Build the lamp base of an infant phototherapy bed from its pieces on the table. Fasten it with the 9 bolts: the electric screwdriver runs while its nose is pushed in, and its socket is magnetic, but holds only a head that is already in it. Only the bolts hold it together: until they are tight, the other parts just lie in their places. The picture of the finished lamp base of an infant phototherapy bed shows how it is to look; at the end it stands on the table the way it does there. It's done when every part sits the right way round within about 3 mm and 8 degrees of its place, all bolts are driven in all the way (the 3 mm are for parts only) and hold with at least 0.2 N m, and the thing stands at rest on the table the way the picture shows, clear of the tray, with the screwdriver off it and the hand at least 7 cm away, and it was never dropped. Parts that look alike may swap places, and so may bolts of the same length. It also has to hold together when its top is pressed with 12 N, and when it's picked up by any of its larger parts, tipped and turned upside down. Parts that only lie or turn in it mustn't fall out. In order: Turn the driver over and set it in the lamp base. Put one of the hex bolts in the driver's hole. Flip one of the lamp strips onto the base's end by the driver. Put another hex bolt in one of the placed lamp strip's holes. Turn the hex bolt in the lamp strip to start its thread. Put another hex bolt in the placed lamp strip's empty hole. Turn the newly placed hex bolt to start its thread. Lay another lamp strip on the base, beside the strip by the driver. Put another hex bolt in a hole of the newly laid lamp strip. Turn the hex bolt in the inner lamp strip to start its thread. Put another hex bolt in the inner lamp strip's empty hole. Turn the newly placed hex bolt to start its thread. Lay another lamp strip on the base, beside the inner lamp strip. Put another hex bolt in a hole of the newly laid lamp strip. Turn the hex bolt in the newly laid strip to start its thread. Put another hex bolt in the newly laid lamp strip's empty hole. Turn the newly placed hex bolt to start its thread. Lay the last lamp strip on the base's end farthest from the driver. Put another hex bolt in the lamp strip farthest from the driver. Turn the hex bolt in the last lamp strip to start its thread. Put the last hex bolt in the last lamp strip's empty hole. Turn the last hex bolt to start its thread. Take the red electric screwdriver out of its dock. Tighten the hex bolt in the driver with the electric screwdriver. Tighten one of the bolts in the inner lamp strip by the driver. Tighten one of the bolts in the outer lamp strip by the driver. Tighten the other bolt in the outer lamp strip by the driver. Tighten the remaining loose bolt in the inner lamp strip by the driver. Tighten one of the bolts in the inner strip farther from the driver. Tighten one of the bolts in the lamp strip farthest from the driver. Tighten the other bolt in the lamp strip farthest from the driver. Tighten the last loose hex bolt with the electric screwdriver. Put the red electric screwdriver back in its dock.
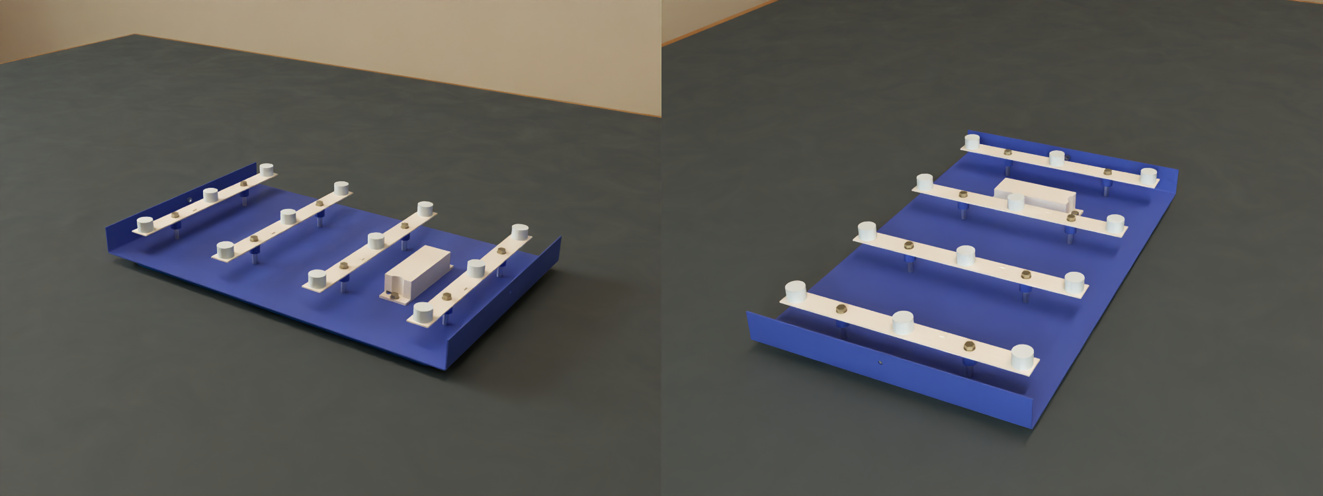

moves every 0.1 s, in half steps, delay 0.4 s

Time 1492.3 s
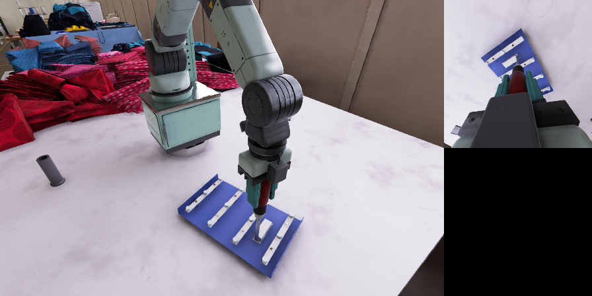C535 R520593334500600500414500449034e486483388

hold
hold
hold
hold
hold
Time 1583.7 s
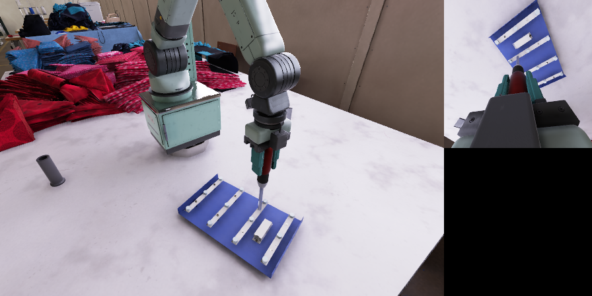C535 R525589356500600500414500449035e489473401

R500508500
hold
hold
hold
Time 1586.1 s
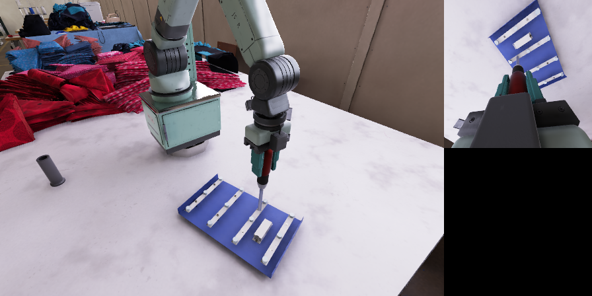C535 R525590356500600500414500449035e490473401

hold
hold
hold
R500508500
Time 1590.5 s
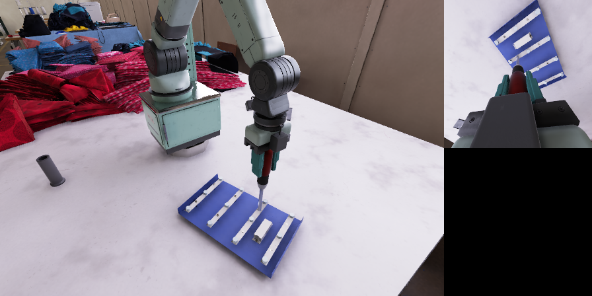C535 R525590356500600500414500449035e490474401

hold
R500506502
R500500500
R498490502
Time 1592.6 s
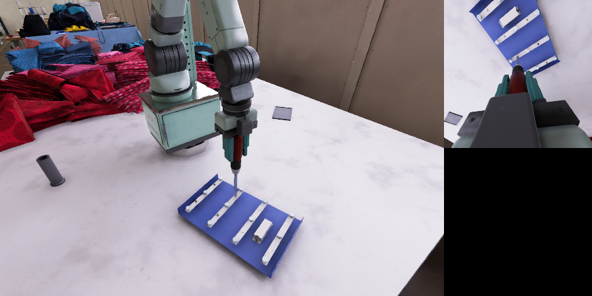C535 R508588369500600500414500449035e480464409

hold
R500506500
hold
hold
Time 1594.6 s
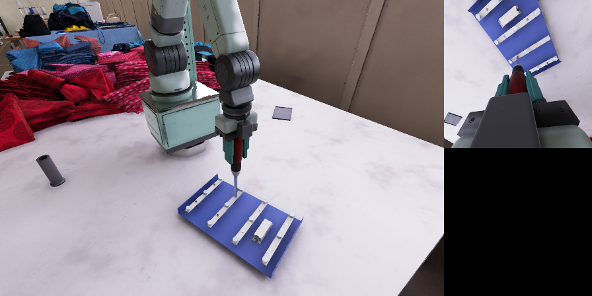C535 R508590369500600500414500449035e481465408

hold
hold
hold
R500506502
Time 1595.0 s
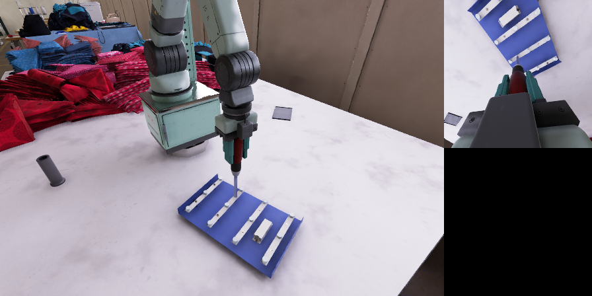C535 R508590369500600500414500449035e481465408

hold
hold
R500506500
R500508500
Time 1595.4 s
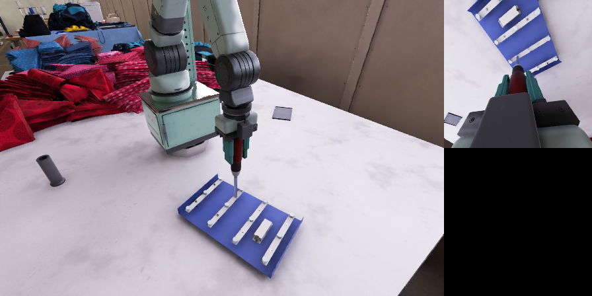C535 R508590369500600500414500449035e481465408

hold
hold
hold
hold
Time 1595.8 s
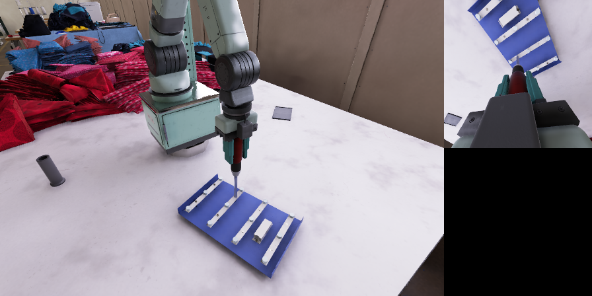C535 R508590369500600500414500449035e481465408

hold
hold
hold
hold
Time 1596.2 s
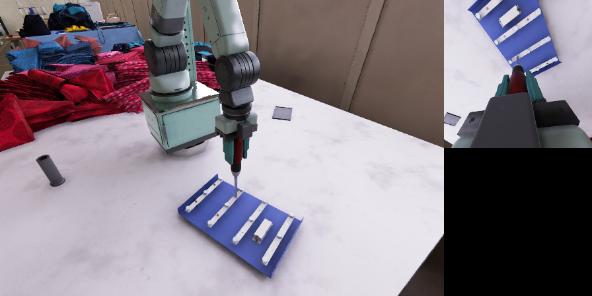C535 R508590369500600500414500448035e481465407

hold
hold
hold
hold
hold
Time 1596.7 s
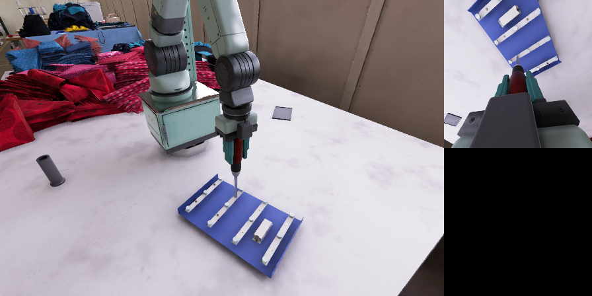C535 R508590369500600500414500449035e481465407

hold
hold
hold
hold
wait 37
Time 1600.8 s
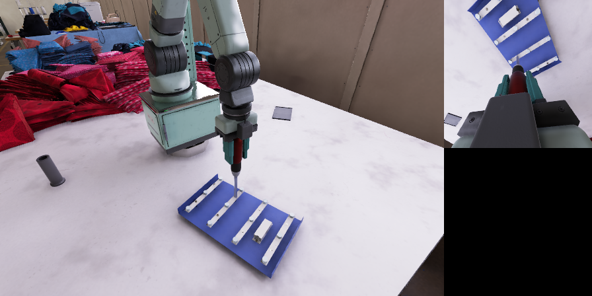C535 R508590369500600500414500449035e481465407

hold
hold
hold
hold
hold
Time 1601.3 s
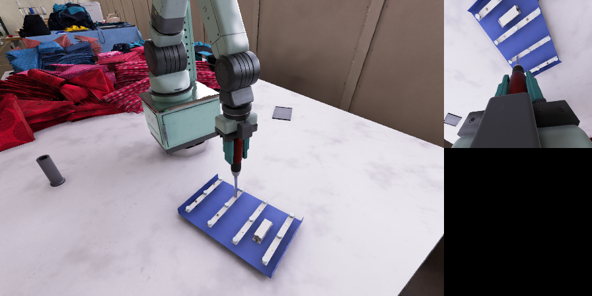C535 R508590369500600500414500449035e481465407

hold
hold
hold
hold
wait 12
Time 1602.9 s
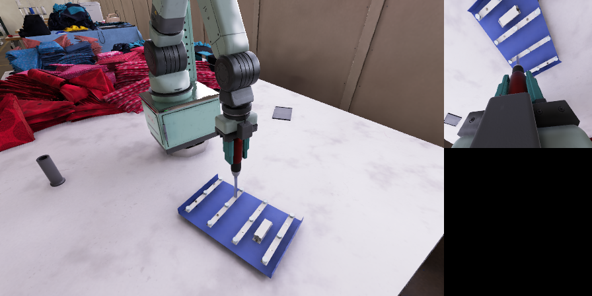C535 R508590369500600500414500449035e481465407

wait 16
R500502500
R500496500
R496484502
R490470505
R471466520
R449478541
R436492554
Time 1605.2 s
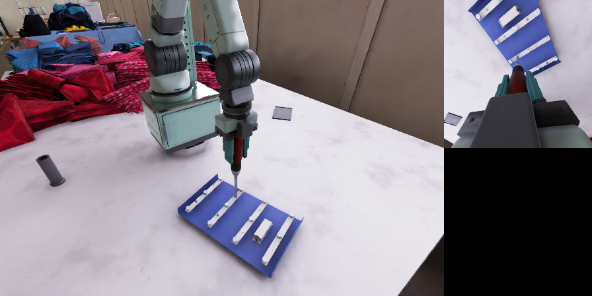C535 R508590369500600500414500449035e481465408

R432498556
R447506543
R470514524
R489514509
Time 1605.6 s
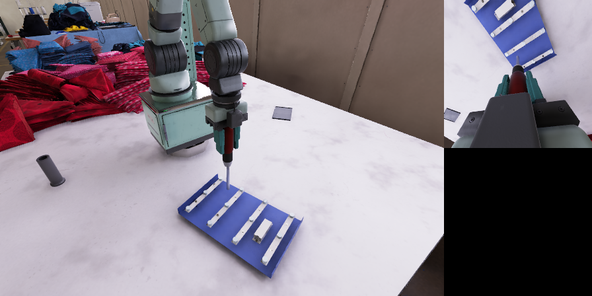C535 R500585374500600500414500449035e476460413

R496510502
R500506500
R500504498
R500502498
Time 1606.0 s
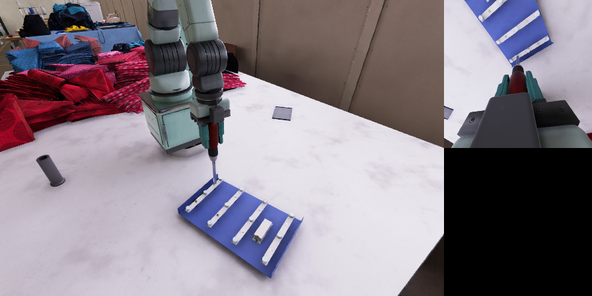C535 R491587382500600500414500449035e471457417

R500504500
R500508500
R500510500
R498512500
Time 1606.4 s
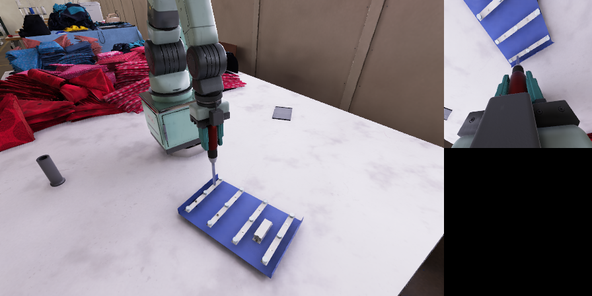C535 R491588382500600500414500449035e472458416

hold
hold
hold
hold
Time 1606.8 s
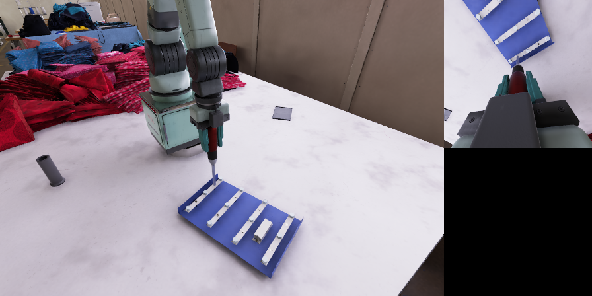C535 R491590382500600500414500449035e472459415

hold
R500506500
hold
hold
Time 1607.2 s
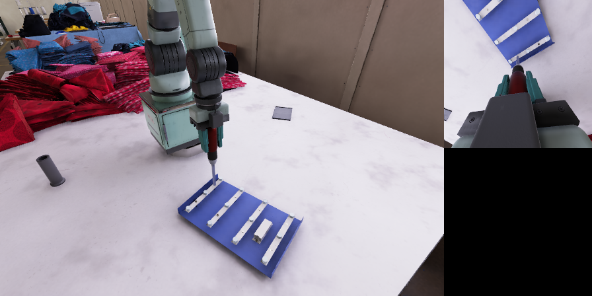C535 R491590382500600500414500449035e472459414

R500506502
hold
hold
R500506500
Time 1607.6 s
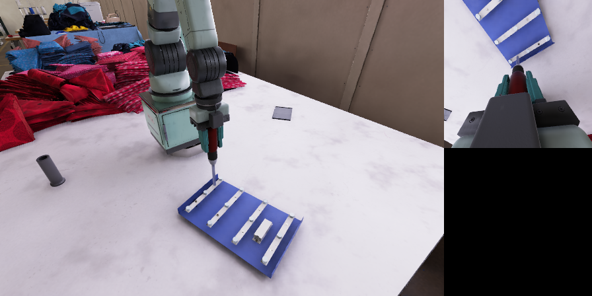C535 R491590382500600500414500449035e472459414

hold
hold
hold
hold
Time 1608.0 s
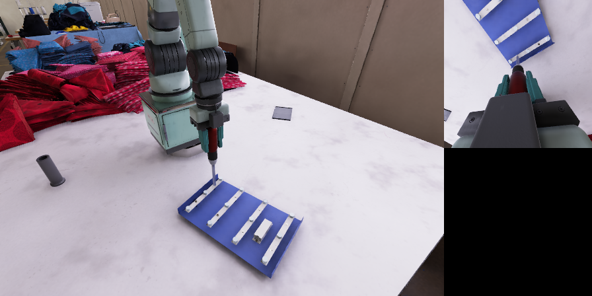C535 R491590382500600500414500449035e472459415

hold
R500506500
hold
hold
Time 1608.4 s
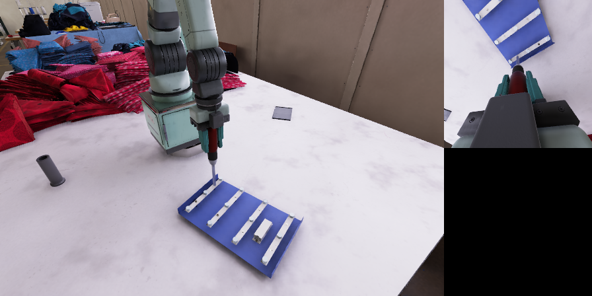C535 R491590382500600500414500449035e472459414

R500506500
hold
hold
hold
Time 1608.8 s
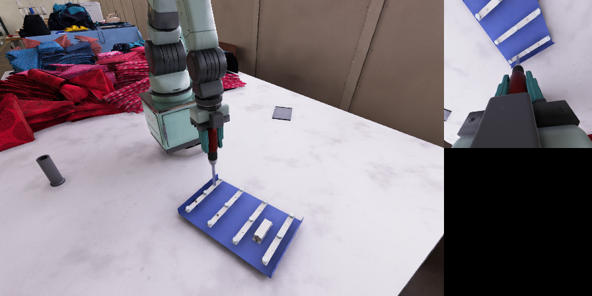C535 R491590382500600500414500449035e472459414

hold
R498506500
hold
hold
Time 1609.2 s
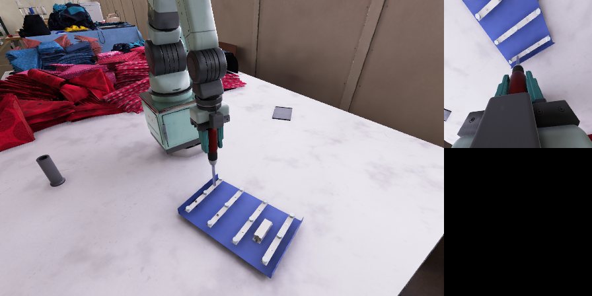C535 R491590382500600500414500449035e473459414

R500506500
hold
hold
hold
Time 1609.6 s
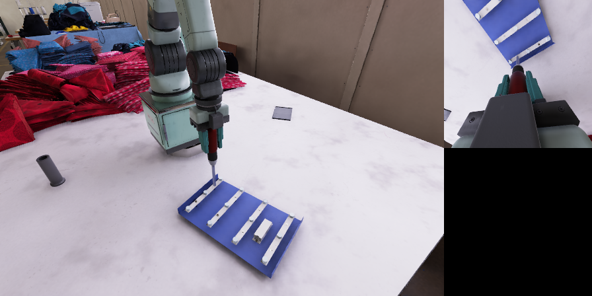C535 R491590382500600500415500448035e472459414

R500506500
hold
hold
hold
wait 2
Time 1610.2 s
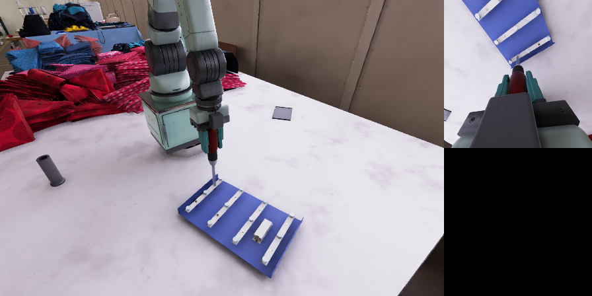C535 R491591382500600500414500449035e473459414

hold
hold
hold
hold
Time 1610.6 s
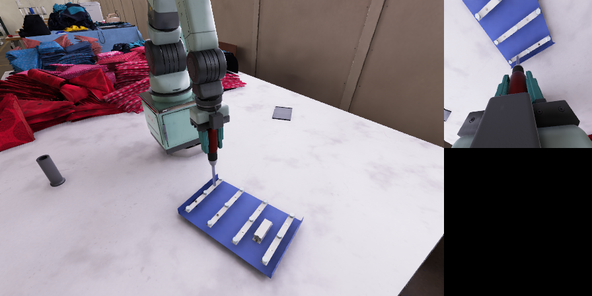C535 R491591382500600500414500449035e473459414

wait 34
R500504500
R500500500
R500490500
R498478502
R490470493
R478468473
R465478452
R454490439
R452500435
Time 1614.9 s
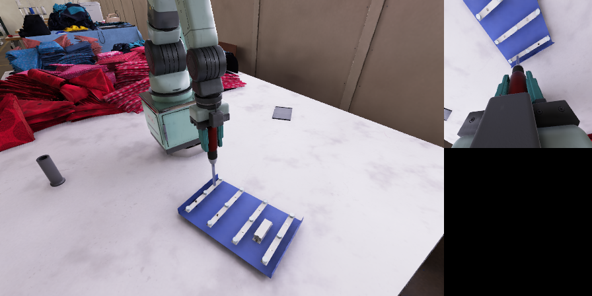C535 R491589382500600500414500449035e472458416

R456504441
R467506456
R481512479
R494514494
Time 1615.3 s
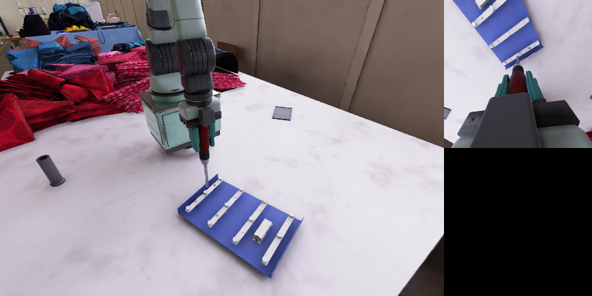C535 R485584373500600500414500449035e467458415

R500510500
R500506500
R500504500
R500504500
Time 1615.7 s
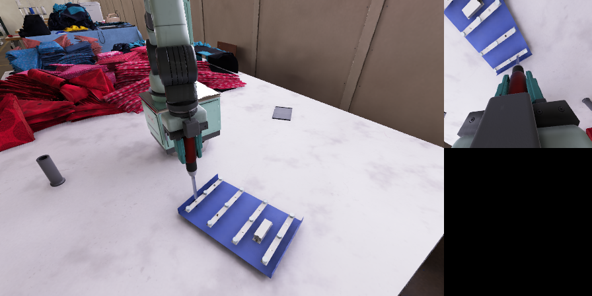C535 R477586364500600500414500449035e465461408

R500504500
R500506500
R500510500
R498510500
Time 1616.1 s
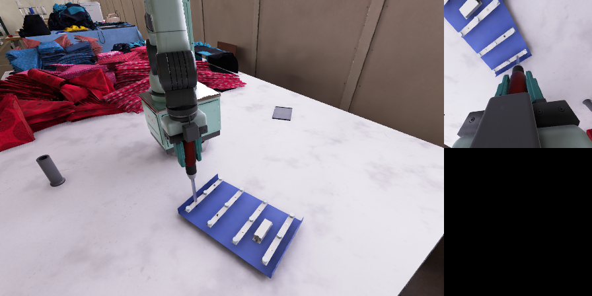C535 R477588364500600500414500449035e465461407

hold
hold
hold
hold
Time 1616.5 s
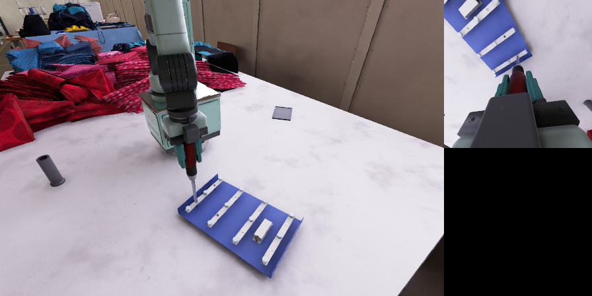C535 R478589364500600500414500449035e465462406

hold
R500506500
hold
hold
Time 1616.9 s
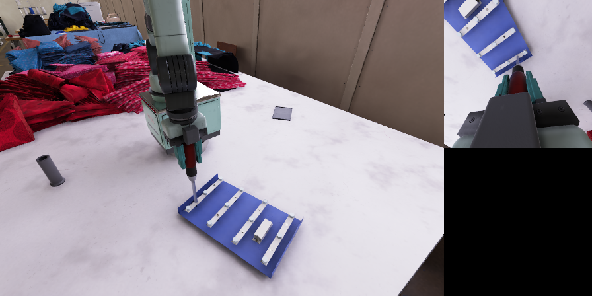C535 R477589364500600500414500449035e465462406

hold
hold
R500506500
hold
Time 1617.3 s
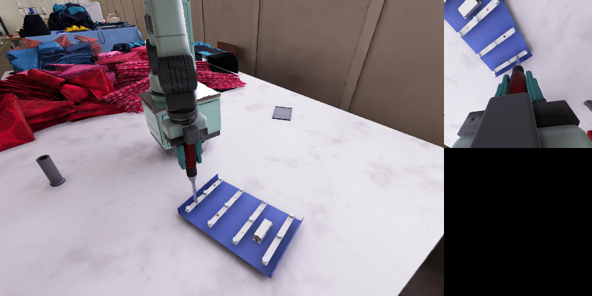C535 R477590364500600500414500449035e465462405

R500506500
hold
R500506500
hold
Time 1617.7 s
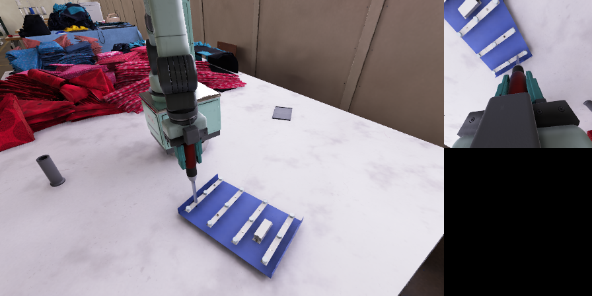C535 R477590364500600500414500449035e465462405

hold
R498506500
hold
hold
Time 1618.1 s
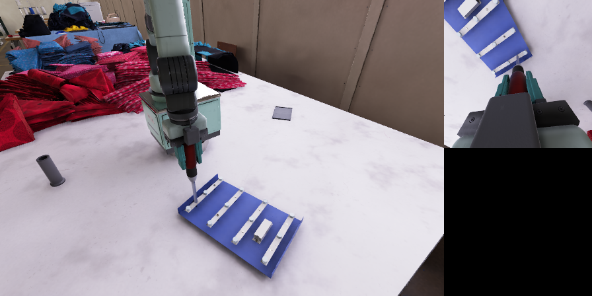C535 R478590364500600500414500449035e466462405

R500506500
hold
hold
hold
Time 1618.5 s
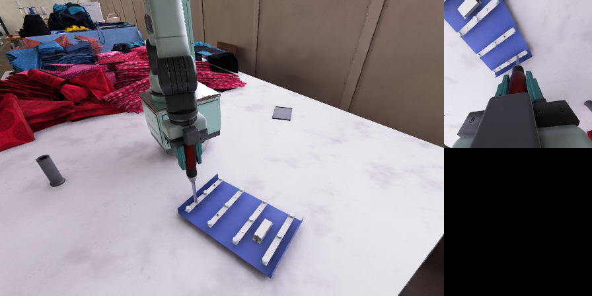C535 R477590364500600500414500449035e465462405

R500506500
hold
hold
hold
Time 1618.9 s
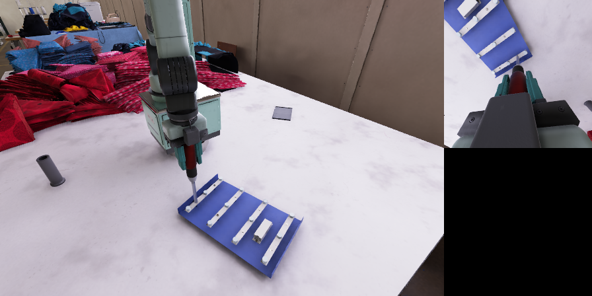C535 R477590364500600500414500449035e465462405

hold
hold
R500506500
hold
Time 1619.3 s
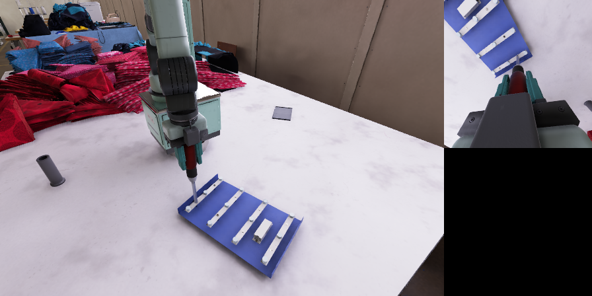C535 R478590364500600500414500449035e466462405

hold
hold
hold
hold
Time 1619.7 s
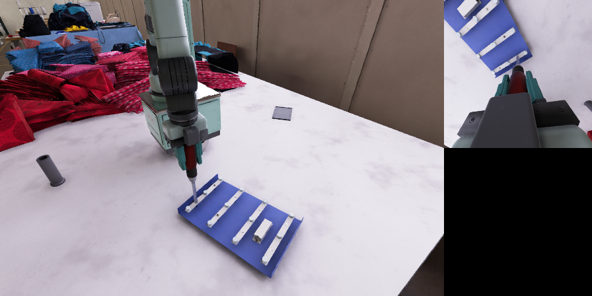C535 R478590364500600500414500449035e466462405

hold
hold
hold
hold
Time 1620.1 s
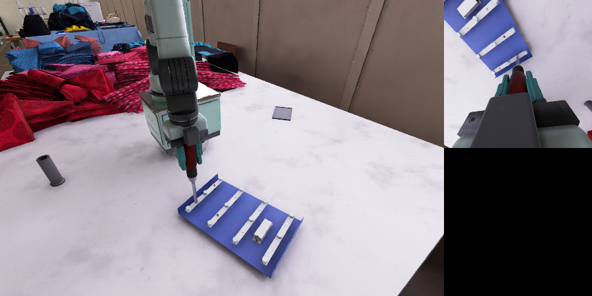C535 R478590364500600500414500449035e466462405

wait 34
R500502502
R500496502
R502484498
R508468495
R527466478
R551476459
R565492450
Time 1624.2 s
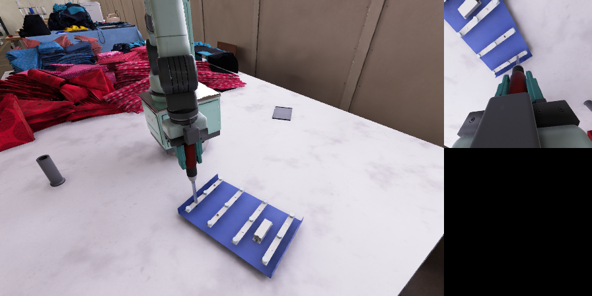C535 R478589364500600500414500449035e465462406

R569496448
R553504459
R532514476
R511516491
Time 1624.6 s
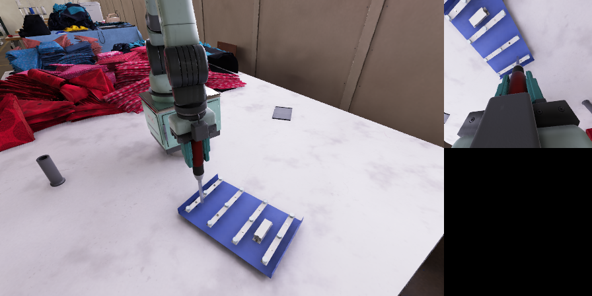C535 R485584358500600500414500449035e467461407

R504512496
R500506498
R500504500
R500502500
